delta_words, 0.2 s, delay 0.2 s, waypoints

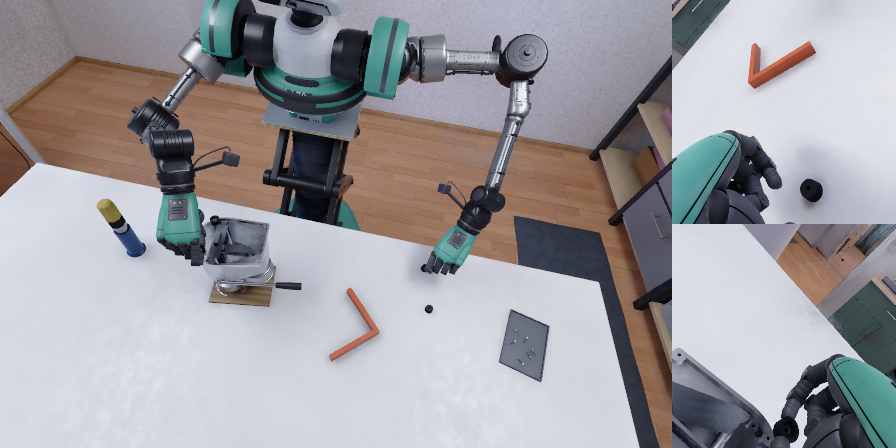R -240 636 395, 1 100 -4, 13 -5 -99, 6, tips 18 32 107, 19 61 108, 6 45 63, -10 43 56, -22 42 51. L 312 822 494, 0 100 0, 68 0 74, 18, tips 17 -24 107, 17 -70 108, 6 -44 74, -10 -40 66, -21 -39 60. Base. Camera 851, 4 80 60, 100 -5 0

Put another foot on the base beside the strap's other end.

R down 3 close 6t500503498i500493497m500500500r500500500l500499501 L up 1 tipaway 0 open 1t499500499i500500500m500500499r500500500l500500500
